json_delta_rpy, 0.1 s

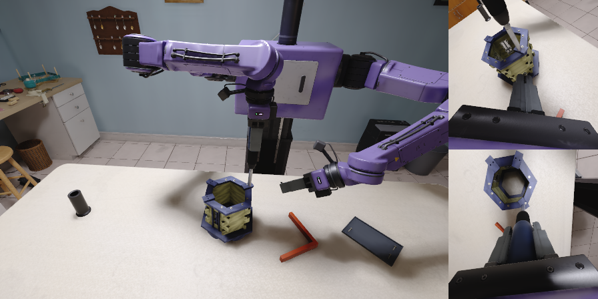R 378 -83 308, -1 1 -100, -100 -7 1, 34. L 403 21 176, -15 -80 -58, -76 47 -45, 2. Base. Camera 889 -95 620, -82 -12 -56, -15 99 1

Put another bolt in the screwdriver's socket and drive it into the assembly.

{"right": {"grip": 0.26}, "left": {"position": {"x": 1.2, "y": -18.3, "z": -0.8}, "rotation": {"roll": -2.4, "pitch": 6.2, "yaw": 1.9}, "grip": 0.03}}
